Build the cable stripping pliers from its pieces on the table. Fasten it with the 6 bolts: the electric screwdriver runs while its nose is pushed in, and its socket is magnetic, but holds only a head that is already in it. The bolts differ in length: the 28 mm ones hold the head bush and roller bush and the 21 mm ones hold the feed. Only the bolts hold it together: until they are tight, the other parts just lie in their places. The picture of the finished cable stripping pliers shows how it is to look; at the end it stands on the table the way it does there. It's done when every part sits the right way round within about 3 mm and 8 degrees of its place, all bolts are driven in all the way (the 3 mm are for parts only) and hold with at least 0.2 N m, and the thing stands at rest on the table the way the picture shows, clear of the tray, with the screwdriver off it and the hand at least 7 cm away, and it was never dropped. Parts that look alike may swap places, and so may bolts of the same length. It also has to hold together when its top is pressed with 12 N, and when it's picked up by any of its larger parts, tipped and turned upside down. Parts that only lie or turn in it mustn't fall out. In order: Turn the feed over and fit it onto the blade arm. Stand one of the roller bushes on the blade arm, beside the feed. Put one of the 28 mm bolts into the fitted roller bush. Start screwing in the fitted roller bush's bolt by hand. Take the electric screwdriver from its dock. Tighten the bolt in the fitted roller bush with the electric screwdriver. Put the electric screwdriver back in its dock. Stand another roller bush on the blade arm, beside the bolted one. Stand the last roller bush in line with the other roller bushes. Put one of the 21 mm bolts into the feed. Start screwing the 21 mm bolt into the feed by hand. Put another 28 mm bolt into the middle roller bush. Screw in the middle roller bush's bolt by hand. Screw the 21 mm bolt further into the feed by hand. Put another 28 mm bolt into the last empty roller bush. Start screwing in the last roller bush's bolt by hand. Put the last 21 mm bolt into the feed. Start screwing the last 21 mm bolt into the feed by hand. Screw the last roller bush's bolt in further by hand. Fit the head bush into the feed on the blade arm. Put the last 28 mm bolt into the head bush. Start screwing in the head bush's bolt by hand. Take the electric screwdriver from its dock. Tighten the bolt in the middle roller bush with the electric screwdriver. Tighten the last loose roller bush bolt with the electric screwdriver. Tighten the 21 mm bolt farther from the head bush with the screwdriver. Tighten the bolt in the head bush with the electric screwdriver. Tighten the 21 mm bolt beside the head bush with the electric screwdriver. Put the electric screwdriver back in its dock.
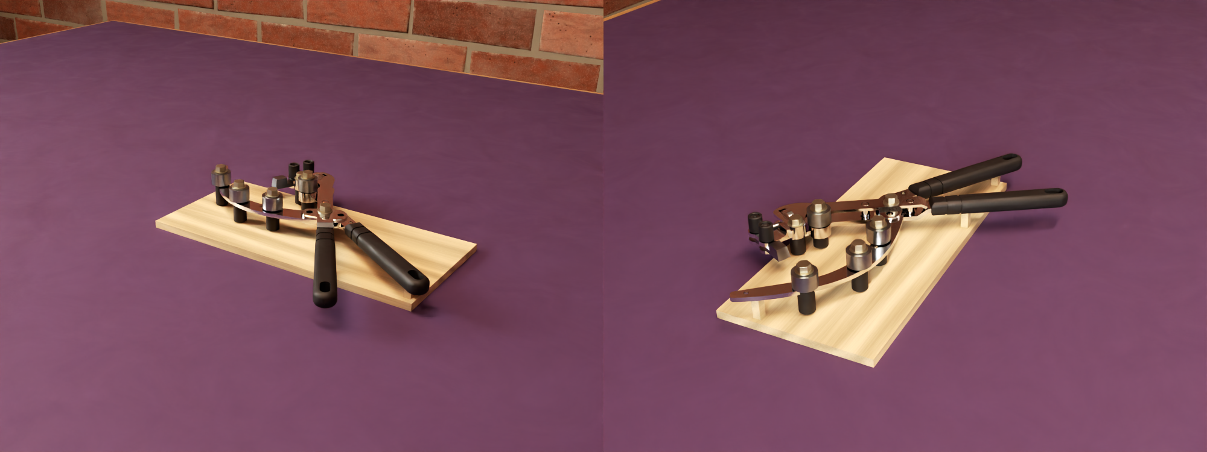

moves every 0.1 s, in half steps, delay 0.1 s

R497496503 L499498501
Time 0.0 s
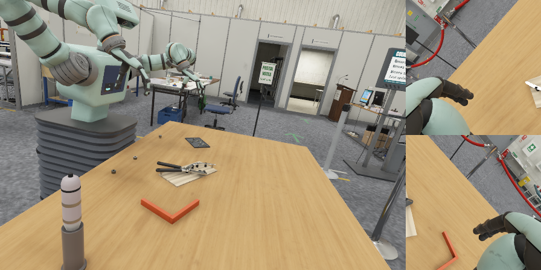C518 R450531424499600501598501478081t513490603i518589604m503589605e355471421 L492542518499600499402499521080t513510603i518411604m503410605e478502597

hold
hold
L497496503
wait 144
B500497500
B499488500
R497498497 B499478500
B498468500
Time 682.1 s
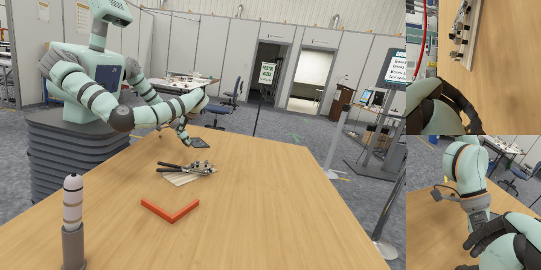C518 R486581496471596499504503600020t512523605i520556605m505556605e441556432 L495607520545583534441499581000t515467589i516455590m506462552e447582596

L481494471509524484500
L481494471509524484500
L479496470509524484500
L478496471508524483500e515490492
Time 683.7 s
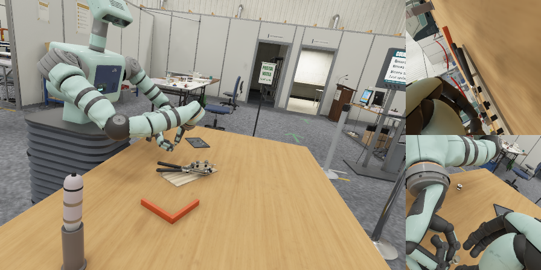C518 R484595496471596499504502600020t512523605i520556605m505556605e437565433 L481604496590543500500499600000t515467589i516455590m506462552e455576591

R496502502
R497498500 L499496499
R499498499
hold
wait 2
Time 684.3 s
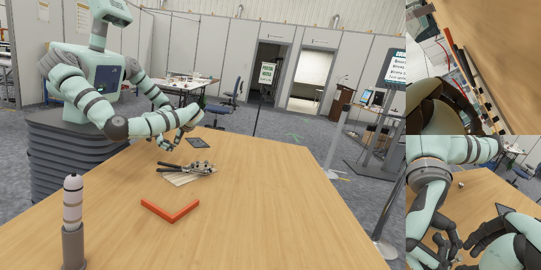C518 R483595496471596499504502600020t512523605i520556605m505556605e437565433 L481604496590543500501499600000t515467589i516455590m506462552e455576591

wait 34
Li502510494
hold
hold
hold
hold
hold
hold
hold
R496498499
R494500500497500497500
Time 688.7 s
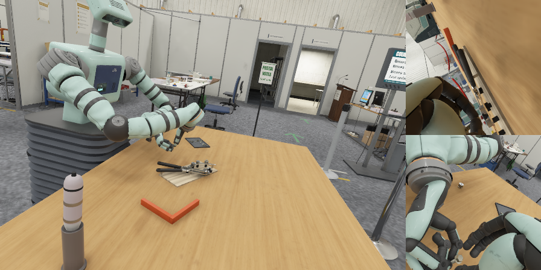C518 R483595496471596499504502600020t512523605i520556605m505556605e437565433 L481604496590543500501499600000t515467590i516455591m506462552e455576591

R492504500495500493500
R487506502494498492500
R489510500495498493500
R492512500497500497500
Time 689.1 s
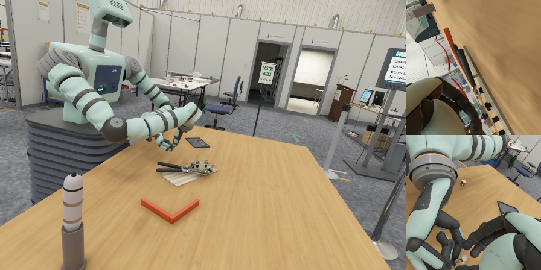C518 R482597496476597495503506600020t512523605i520556605m505556605e435567432 L481604496590543500501499600000t515467590i516455591m506462552e455576591

R494508500499500499500
R497502500 Lt502490495
R497502500
hold
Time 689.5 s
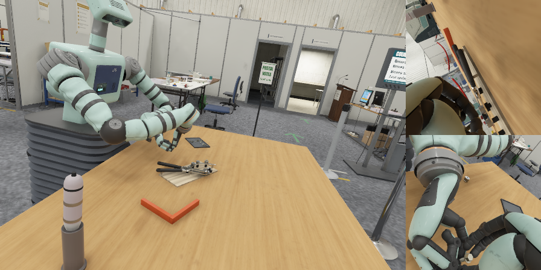C518 R481599496477597495503506600020t512523605i520555605m505556605e435568432 L481604496590543500501499600000t515467590i516456591m506462552e455576591

Lt501491495
Rt500505500i501497500m500496500
Rt500507500i500496500m500495500
Ri500496500m500495500
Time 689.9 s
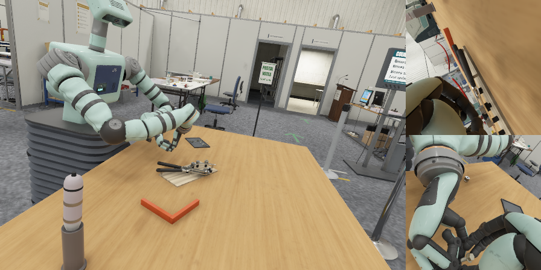C518 R481599496477597495503506600019t513524605i520555605m505555605e435568432 L481604496590543500501499600000t516467590i516455591m506462552e455576591

Rt500506500i500495500m500495500 L499496501
Ri500495500m500499500
Rt500501500m500499500
Rt500503498i499499499m500497498
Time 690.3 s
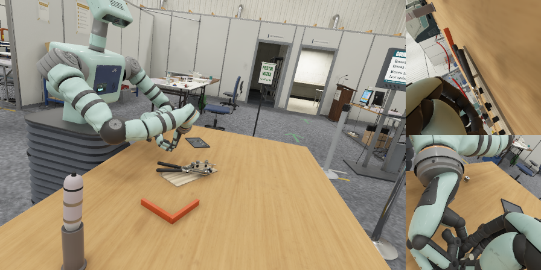C518 R481599496477597495503506600007t513531605i520550606m505551606e435568432 L481604496590543500501499600000t516467590i516455591m506462552e455576591

hold
Rt500505499i500499500m500495499
Ri500498500
Rt500503500m500496499
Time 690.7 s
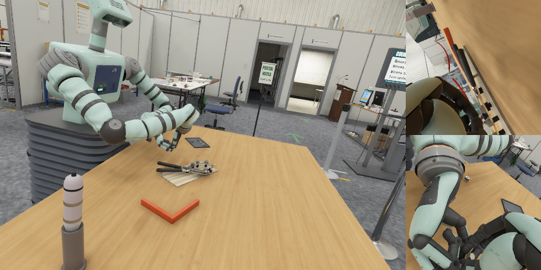C518 R481599496477597495503506600004t513533604i520549605m505550606e434568432 L481604496590543500501499600000t516467590i516455591m506462552e455576591

Rt500503499
hold
Lt500491495
Lt500496498i501505497
Lt500501500i500501500
Li500499500
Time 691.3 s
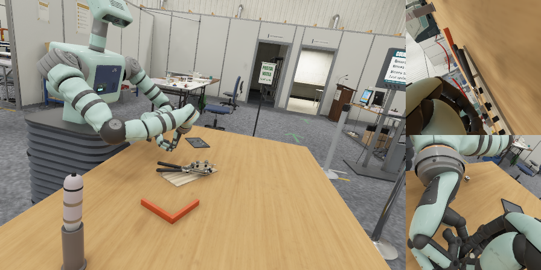C518 R481599496477597495503506600004t513533604i520548605m506550606e434568432 L481604496590543500501499600000t516467590i516455591m506462552e455576591

Lt500502500i500498500
hold
hold
hold
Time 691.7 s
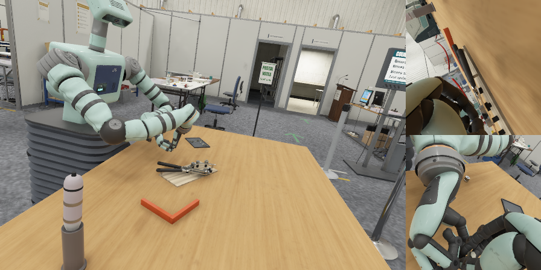C518 R481599496477597495503506600002t513534604i520548605m505548605e434568432 L481604496590543500501499600000t516468590i516454591m506462552e455576591

hold
hold
hold
Rm500499500 Lt499507501i499494500m500501502
Lt499509501i499493500m500501506
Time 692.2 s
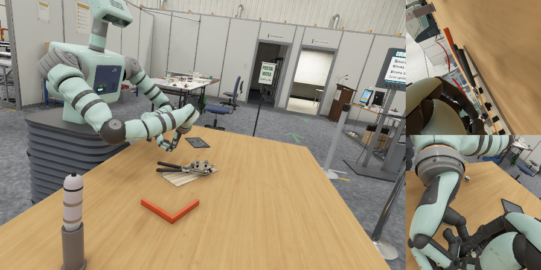C518 R481599496477597495503506600001t513534604i520548605m505548605e434568432 L481604496590543500501499600000t516469590i516453591m506462552e455576591

Lt498509500m500502506
R497496500 Lt499502500m500501506
Rm500498499 L497496500m499500505
L494496500t500498500
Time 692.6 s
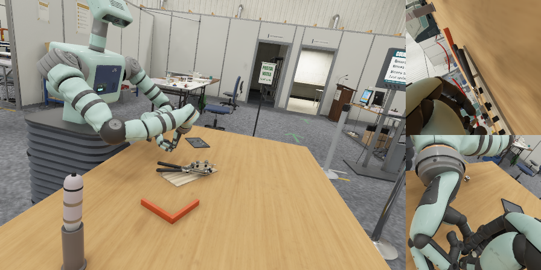C518 R481599496477597495503506600001t513534604i520548605m505548605e434568432 L481604496590543500501499600009t515477591i515447591m506464559e455576591

L484492499
L473488500m500500501
L463486501
L458482502
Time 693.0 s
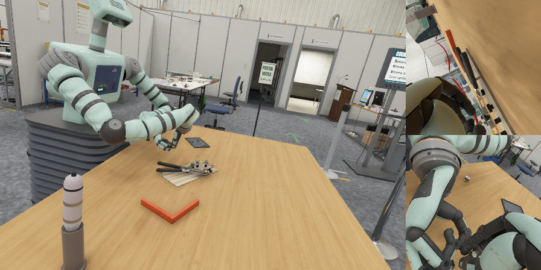C518 R481599496477597495503506600000t513534604i520547605m506547605e434568432 L477602496590543500501499600008t515475591i515446591m505464562e453579591

L463486501
Rm500499500 L476492499e495504493
L489496500
hold
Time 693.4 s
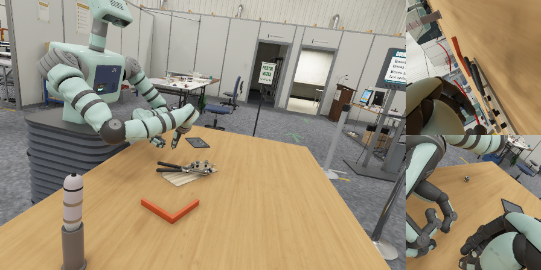C518 R481599496477597495503506600000t513534604i520547605m506547605e434568432 L470600496590543499501499600008t515475591i515446591m505464562e451580590

Rt500502500
hold
hold
Rt500502499i500499500m500498499
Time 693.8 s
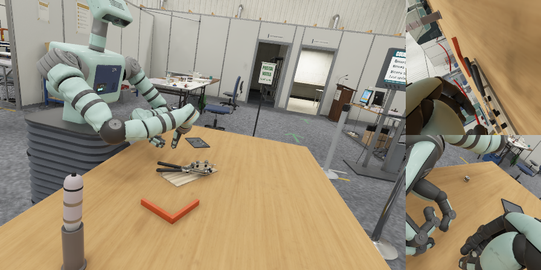C518 R481599496477597495503506600000t513535604i520547605m506547605e434568432 L470601496590543500501499600008t515475591i515446591m505464562e451580590

hold
hold
hold
hold
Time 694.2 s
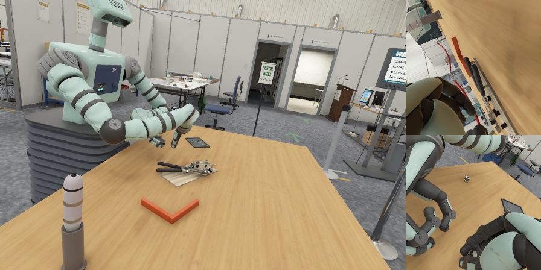C518 R481599496477597495503506600000t513535603i520547605m506547605e434568432 L470601496590543500501499600008t515475591i515446591m505464562e451580590

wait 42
Lt500498500i500502501
R500496497 Lt500497499i500502500
R503496491501504499500 L500496500500498503500t501493497i501506497m500500498
R508496480503512494500 L506496497500492508500t501489495i502510495m500500497
R514496467503520491500 L510496495499488516500t501489495i502510495
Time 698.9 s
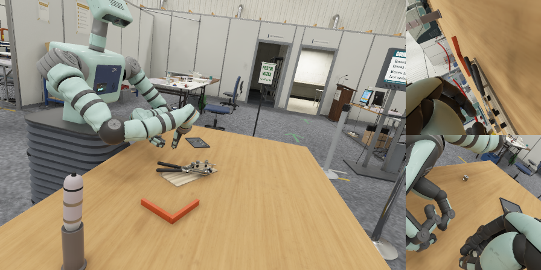C518 R482599494478598496507505600000t513535603i520547605m506547605e433568430 L471601496589546502498499600000t515469588i516452589m505464560e451581589

R520494458504526490500 L514496494499484521500m500500497
R522494450504532487500 L518494492498480526500t499507503i498493504m500500503
R525494447504534484500 L520494494497480527500t499508503
R525494447504532484500 L520494496497480527500t499507503
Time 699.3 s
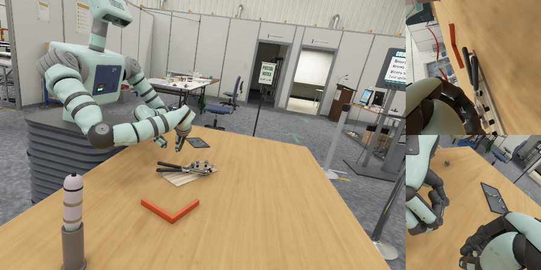C518 R487599485486599502527501596000t513535603i520547605m506547605e428570425 L474601495579560512486499599000t515467588i517453589m505464560e449583585

R525494447501532484500 L520494496494478527500i499497501
R525494447499534486500e468516481 L521494495492478526500
R524500448499534486500 L521494495492480526500e499504472
R524508451499532486500 L520494496491480527500
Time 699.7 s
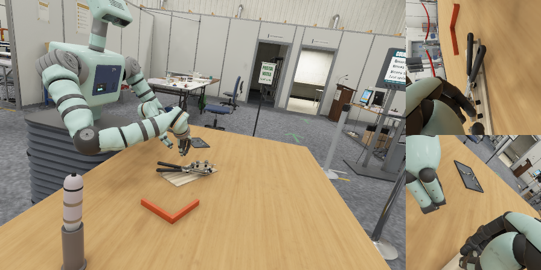C518 R494598471500600506554495584000t513535603i520547605m506547605e419574418 L479601494560578521469499595004t514473590i515448592m505464562e447586578

R523514458498526487500 L521492498490478526500
R517516467497522489500 L521494498488478524500
R509510481498514493500 L521496498487480523500
R504504493498508496500 L521494498487480523500
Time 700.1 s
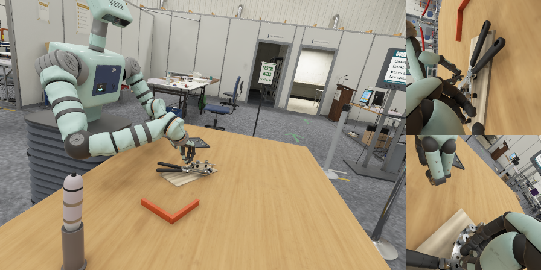C518 R499601463508600504566491574000t513535603i520547605m506547605e415577417 L484600493539590521454499589004t514473590i515448592m505464562e445588572

L521494498487480523500
Rt500501500 L521494498485478522500e505496483
L521494498482478522500e514488494
L521496498482480522500e521484501
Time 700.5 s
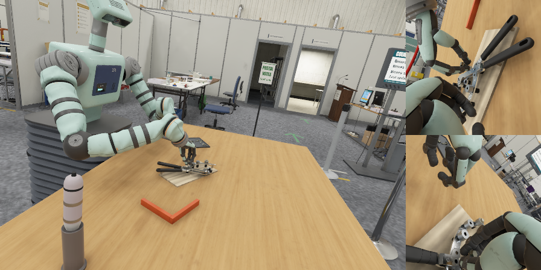C518 R499602462509600503567491573000t513535604i520547605m506547605e414578417 L488600492521596517442499581004t514473590i515448592m505464562e445587569

L521496498482480519500
L520496499482480519500
L517496499484482518500
R499496501 L514496499486486512500
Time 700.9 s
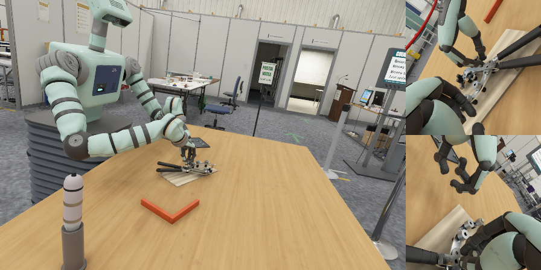C518 R499602463509600503567491573000t513535604i520547605m506547605e414578417 L493600491502600504429499570004t514473590i515448592m505464562e447586568

L507496501492492506500
L501496501
hold
L499498501500498500500
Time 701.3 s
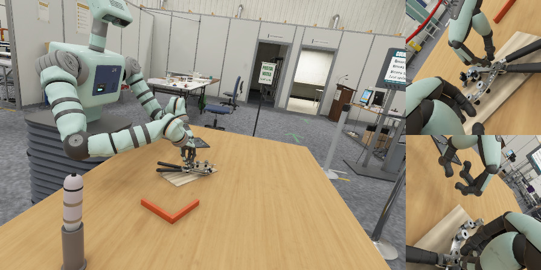C518 R499602463509600503567491573000t513535604i520547605m506547605e414578417 L494600491499600500427499568004t514473590i515448592m505464562e447586567

hold
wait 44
R499498501
R499500501
R499502501
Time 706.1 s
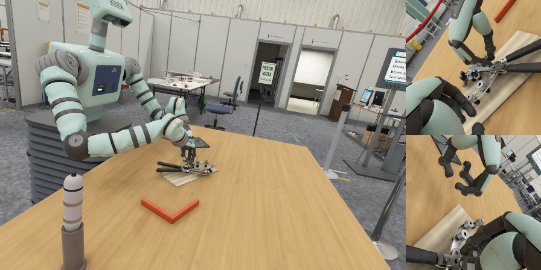C518 R499602463509600503567491573000t513535604i520547605m506547605e414578417 L494600491499600500426499567004t514473590i515448592m505464562e447586567

R499504501
hold
R499498501
hold
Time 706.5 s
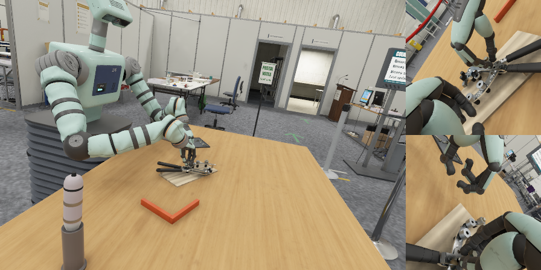C518 R499603463509600503567491573000t513535604i520547605m506547605e414578417 L494600491499600500426499567004t514473590i515448592m505464562e447586567

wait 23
Rm500499500
hold
hold
hold
hold
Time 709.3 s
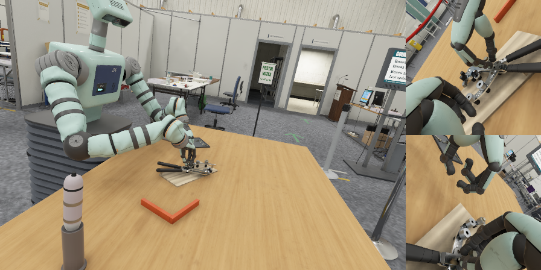C518 R499603463509600503567491573000t513535604i520547605m506547605e414578417 L494600491499600500426499567004t514473590i515448592m505464562e447586567

Rt501500500
Ri500501500
Rt500499500m499500500
hold
hold
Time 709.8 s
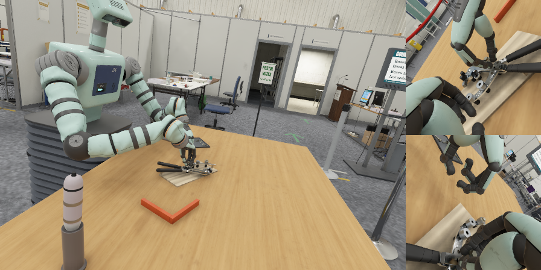C518 R499603463509600503567491573000t514534604i520548605m505546605e414578417 L494600491499600500426499567004t514473590i515448592m505464562e447586567

Rt499502500i500499500m500499500
Rm500499499
hold
Rt500502499
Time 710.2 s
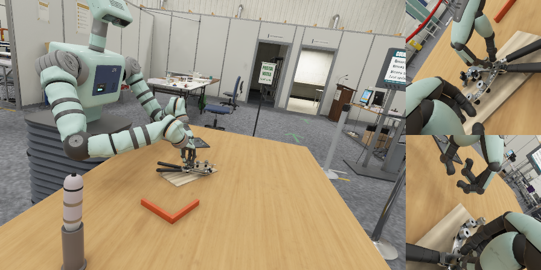C518 R499603463509600503567491573000t513535604i520547605m505546605e414578417 L494600491499600500426499567004t514473590i515448592m505464562e447586567

hold
Rt500501500
Rt500499500
Rt500501500
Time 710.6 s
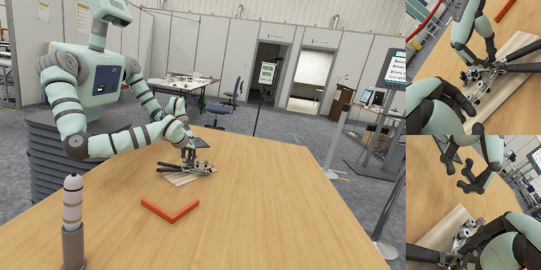C518 R499603463509600503567491573000t513535604i520547605m505546604e414578417 L494600491499600500426499567004t514473590i515448592m505464562e447586567

hold
Rt500501500
hold
Rt500499500
